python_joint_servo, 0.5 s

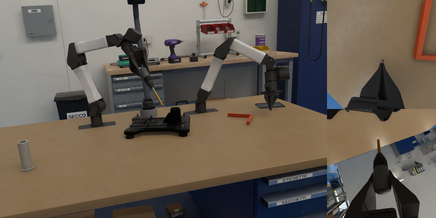R joints 61 -20 101 45 125 38, 286 -54 1045, 82 29 -49, -21 95 22, 37. L joints -56 24 94 56 79 75, 335 580 811, 21 -2 -98, -74 -66 -15, 1. Camera 1686 -300 1251, -94 22 -26, 24 97 -6
right.servo_j([1.058, -0.350, 1.770, 0.789, 2.184, 0.658])
right.gripper.move(0.037)
left.servo_j([-0.984, 0.422, 1.635, 0.981, 1.380, 1.317])
left.gripper.move(0.001)

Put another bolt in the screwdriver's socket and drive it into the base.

right.gripper.move(0.027)
left.servo_j([-0.757, 0.432, 1.624, 0.959, 1.273, 1.321])
left.gripper.move(0.000)
